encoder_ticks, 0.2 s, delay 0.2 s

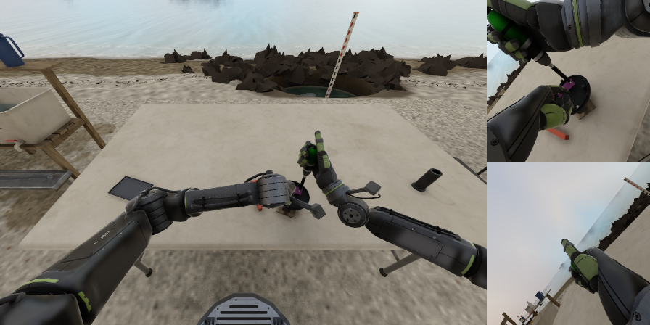R joints 33 63 -62 116 88 33 56, 483 -148 255, 32 93 20, 91 -36 21, 0, tips 67 95 80, 22 47 83, 5 36 71, -11 35 70, -28 43 74. L joints 58 4 -77 103 28 -87 58, 407 -128 86, 0 1 -100, -87 50 1, 0, tips 32 -77 94, 29 -110 121, 6 -40 64, -10 -38 59, -22 -38 55. Torso joints 380. Base. Head 0 45. Camera 103 -2 591, 71 0 -71, 0 -100 0
2422,2769,1339,3369,3048,2425,2690,0,67,95,80,22,47,83,5,36,71,-11,35,70,-28,43,74,2705,2094,1172,3222,2365,1063,2703,0,32,-77,94,29,-110,121,6,-40,64,-10,-38,59,-22,-38,55,380,0,0,2048,2048,2560

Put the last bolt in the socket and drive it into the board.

2421,2773,1341,3373,3051,2425,2689,0,64,96,80,22,46,81,5,38,68,-11,36,67,-28,43,72,2705,2094,1172,3223,2365,1063,2703,1,33,-78,94,28,-110,122,6,-41,64,-10,-38,59,-22,-38,55,380,0,0,2048,2049,2560
